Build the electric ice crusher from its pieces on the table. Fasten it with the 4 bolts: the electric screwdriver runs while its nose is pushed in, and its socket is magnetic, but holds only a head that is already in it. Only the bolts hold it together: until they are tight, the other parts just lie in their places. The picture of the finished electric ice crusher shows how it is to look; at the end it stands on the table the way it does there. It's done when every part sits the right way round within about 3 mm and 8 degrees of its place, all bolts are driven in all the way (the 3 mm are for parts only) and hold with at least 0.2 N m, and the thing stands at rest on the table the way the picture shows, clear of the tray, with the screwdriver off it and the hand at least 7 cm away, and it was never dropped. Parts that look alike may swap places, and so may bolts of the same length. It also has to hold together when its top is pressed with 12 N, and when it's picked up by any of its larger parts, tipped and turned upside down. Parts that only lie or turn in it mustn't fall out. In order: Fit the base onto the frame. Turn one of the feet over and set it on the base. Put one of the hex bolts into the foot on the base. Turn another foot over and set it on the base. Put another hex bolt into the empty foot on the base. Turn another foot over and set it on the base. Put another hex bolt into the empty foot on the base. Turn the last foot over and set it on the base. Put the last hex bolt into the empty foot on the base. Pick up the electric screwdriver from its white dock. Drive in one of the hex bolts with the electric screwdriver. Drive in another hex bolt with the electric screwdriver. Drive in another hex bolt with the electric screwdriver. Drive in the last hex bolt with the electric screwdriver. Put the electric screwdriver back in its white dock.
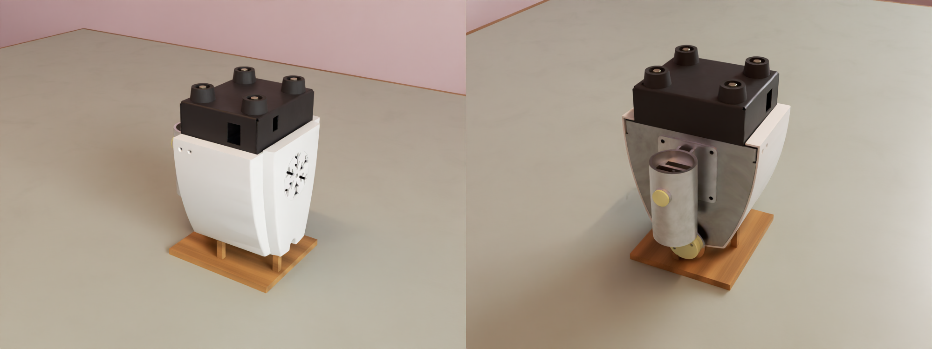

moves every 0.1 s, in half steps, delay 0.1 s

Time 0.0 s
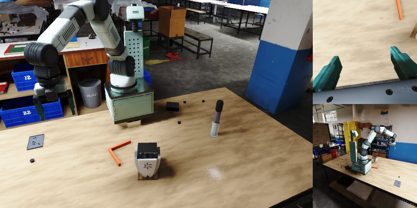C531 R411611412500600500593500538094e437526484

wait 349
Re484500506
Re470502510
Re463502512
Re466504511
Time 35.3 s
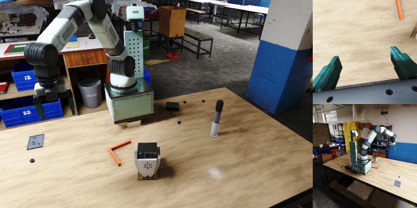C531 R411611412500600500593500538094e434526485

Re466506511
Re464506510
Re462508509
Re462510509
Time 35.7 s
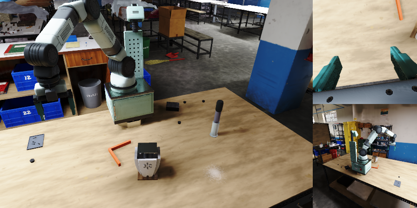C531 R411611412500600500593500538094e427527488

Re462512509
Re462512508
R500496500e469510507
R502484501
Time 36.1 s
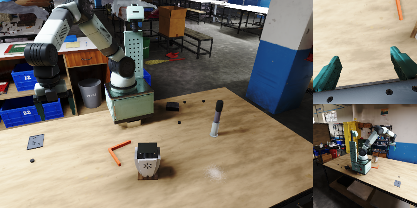C531 R411611412500600500593500538094e419529490

R512470503
R532452505
R555448510500498500500
R583458514501494498500
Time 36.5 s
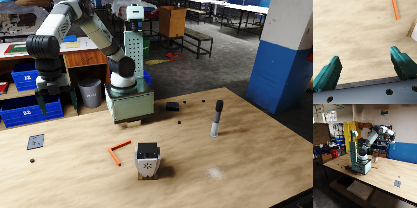C531 R415603412500600500593500538094e419528492

R601478518501490498500e537478517
R611494518499488498500
R609508520499488498500
R606516521501488496500
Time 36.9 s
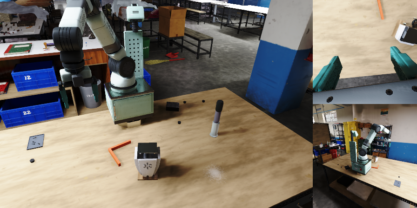C531 R436599416501600499590499544094e427523495

R606520523501488496500
R610524524499486498500
R608526524499486498500e523496494
R603528524499488496500
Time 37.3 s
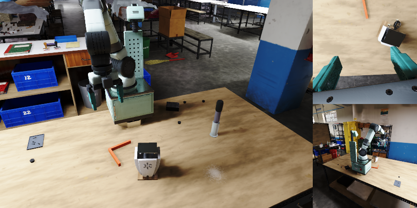C531 R459604421503600499585498552094e435520496

R602528528499488496500
R603528533499486498500
R606530538499486498500
R599532540501488498500
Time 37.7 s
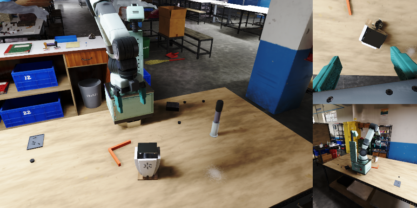C531 R480610427505600499580497560094e440520494

R598532544501488496500e523506480
R599532546499486496500
R594530549499486498500
R592530555499488498500
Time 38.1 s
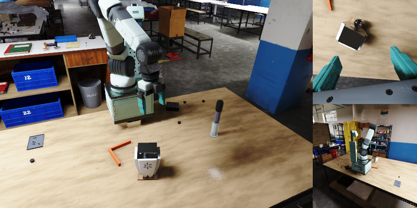C531 R501617436507600499574495568094e446521490

R587532559499488496500
R584532562499486496500e536508484
R583532566499486498500
R581532570499488498500
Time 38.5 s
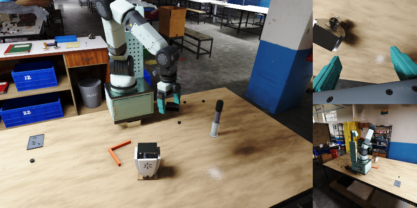C531 R519623449509600500567495574094e454523486

R578534575499488498500
R570534575499488498500
R566536580499486496500e548510493
R564536586497486495500
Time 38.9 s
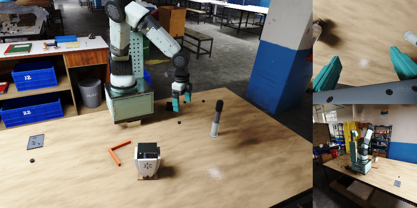C531 R535631464510600499560495580094e465524485

R557534590497488497500
R551532594499488498500
R544532597499488498500
R536532598499486498500
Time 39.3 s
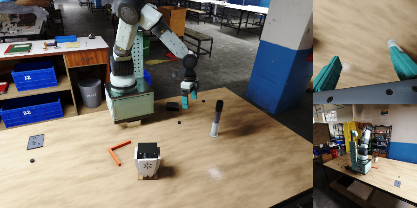C531 R547638483512599499552495585094e477526486

R527534604499486498500e553508526
R519536604499488498500
R509536603499488498500
R500534606499486498500
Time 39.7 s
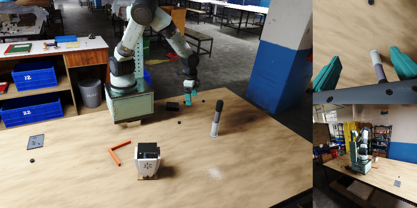C531 R552645504514599498544496590094e488528492

R487534607499486498500
R479536606497488497500
R469538604497488497500
R462538599499486498500e534500581
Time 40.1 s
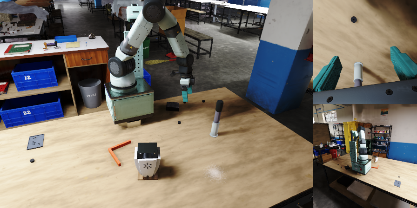C531 R549653527516599497535497594094e498527505

R458538594499486498500
R453538596499488498500e527506598
R451540594499488498500e525512597
R449546587499488498500e531522584
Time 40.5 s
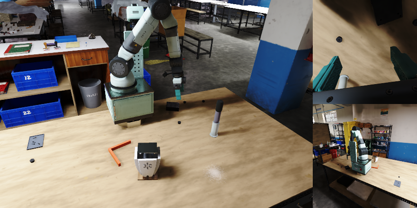C531 R540661547518598498526498597094e505528524

R448552585497488497500
R451556579497488497500
R459558567499488498500
R473556548501490498500
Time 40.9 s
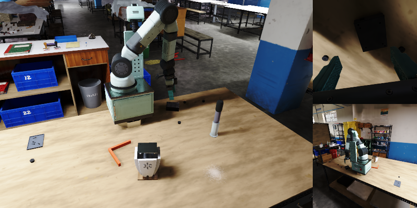C531 R530672563519598497517500599094e514535540

R485548531501494498500
R495536515500496500500
R500524506
R502514501
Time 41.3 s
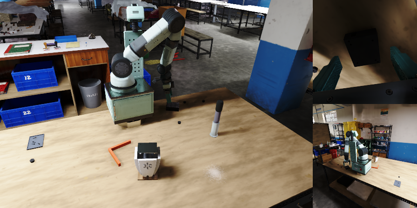C531 R527681569520598497512500599094e524547544

R502506499
hold
hold
hold
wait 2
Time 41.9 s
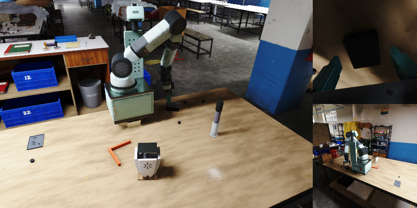C531 R527683569520598498512500599094e526549543

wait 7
R500506500
R502512501
R502520499e513520506
R505528497
R506536495
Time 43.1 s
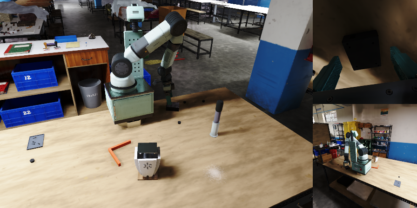C531 R528685569520598498512500599094e527551544

R507536496
R505532497
R503524497
R503518497
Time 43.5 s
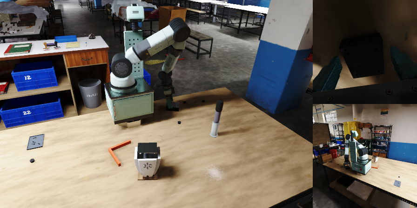C531 R529692568520598498512500599094e533559543

R502510499
R502506501
hold
hold
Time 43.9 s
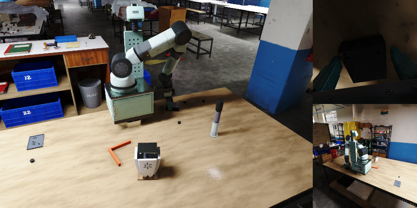C531 R529695568520598498512500599094e534562542

R500500500498498499460
R500500500498498499460
R500500500500500500460
R501500498500500500460
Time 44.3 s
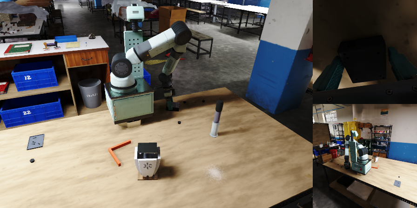C531 R529695568520598497511501599078e534562543

R500500500500500500490
R500500500500500500490
R500500500500500500490
hold
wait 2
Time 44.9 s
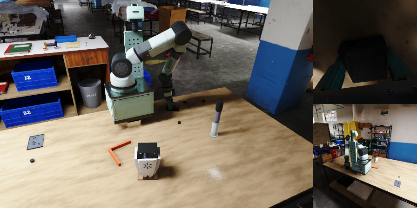C531 R529695568520598497511501599075e534562543

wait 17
R500498500
R500490500
R500478500e485474502
R504454495
R510432486e450422493
R526422468
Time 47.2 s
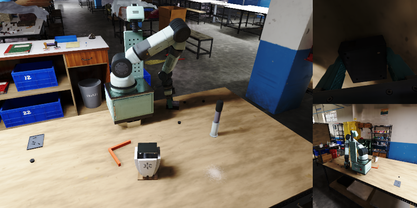C531 R530690567520598497511501599075e531557543

R543426448e435414474
R556438431500498500500e441430472
R563452423
R554468431500498500500e467468490
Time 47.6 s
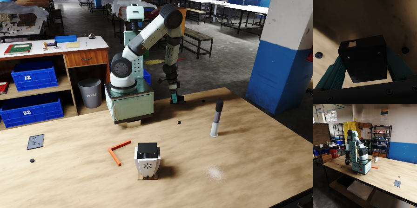C531 R538675558520598497511500599075e518539538

R539480447
R528484456
R525486457
R528484454498498499500e494492486
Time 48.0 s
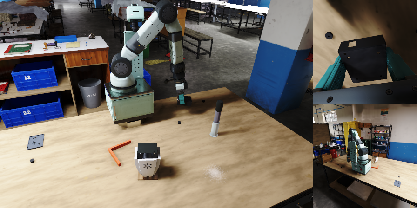C531 R546670545520598498510500600075e513534536

R531482445e497494439
R530482436
R524480426502498501500e489496403
R522476411
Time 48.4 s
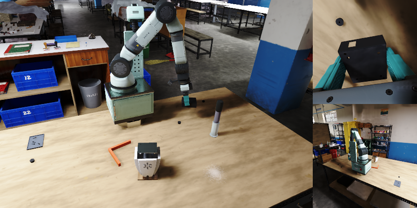C531 R552667534520598497509501600075e512533526

R514472396500496500500
R504472388
R493474389
R483472389498498499500
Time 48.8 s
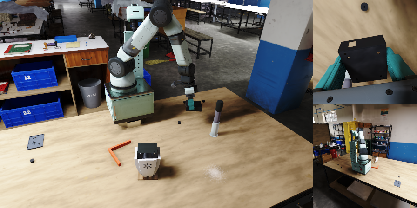C531 R555661514520598499507500600075e505533504

R474472390498496499500
R467472394500496500500
R461472392
R455474399500498500500
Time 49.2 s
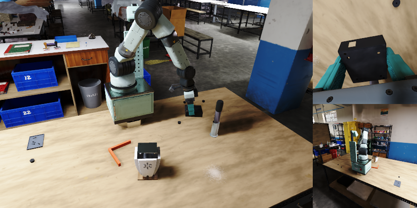C531 R550656491521598499505500600075e491532486

R450474402
R444474402500498500500
R440476407500496500500
R434476412e413506470
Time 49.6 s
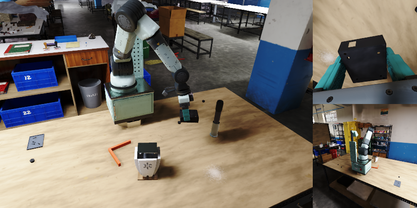C531 R540650470521598499504500600075e473532476

R429474416498498499500
R424474419
R421476422499498502500e414508489
R417478427499498502500
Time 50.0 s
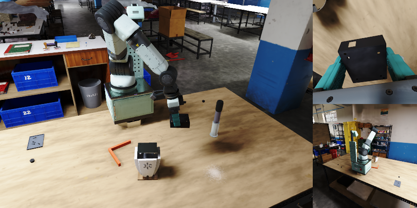C531 R525645452521598499502501600075e455533471

R415480429500498500500
R414484433500498500500
R413490435500498500500
R411502436498496499500
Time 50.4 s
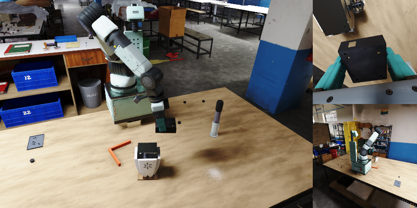C531 R507641438521598500500500600075e438535471

R421518443
R444534458e462532480
R464542475
R483536487499500502500
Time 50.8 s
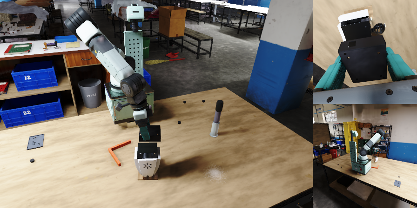C531 R491644426521598499498501600075e426541469

R493526494
R499514498
R500506500
hold
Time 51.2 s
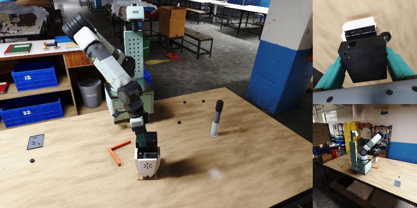C531 R489650424521598499498501600075e426544466

hold
hold
hold
hold
hold
hold
R500500500
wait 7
R500502500
R500506500
R502510499
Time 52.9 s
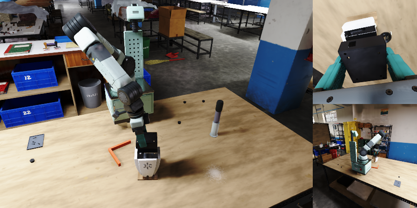C531 R489650424520598499498501600075e426544466

R501516498
R501520498
R501518498
R501514498
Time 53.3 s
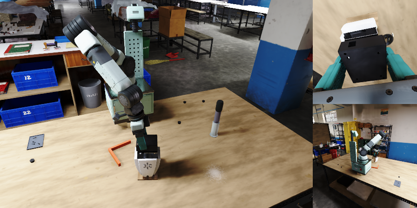C531 R489654424521598499498501600075e426545464

R501508498
R501506498
hold
hold
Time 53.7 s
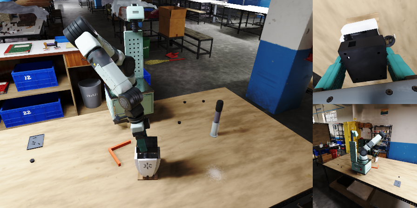C531 R489656424520598499498501600075e427547463

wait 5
R500500500
R500502500
R500504500
hold
R500502500
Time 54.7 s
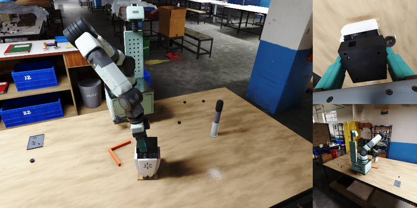C531 R489656424520598499498501600075e427547462

R500502500
R500504500
hold
R500502500
